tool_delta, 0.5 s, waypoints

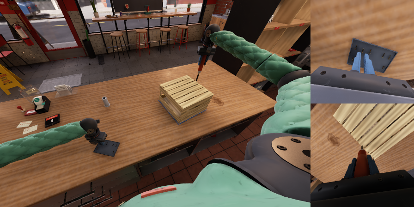R 359 407 812, -1 100 0, -100 -1 0, 30. L -361 728 324, 0 100 -1, 99 0 -12, 10. Base. Head -21 46. Camera 1522, 0 72 69, 100 0 0

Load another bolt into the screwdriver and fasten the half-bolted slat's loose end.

R500500502500500500490 L500500500 B500500500 E502500
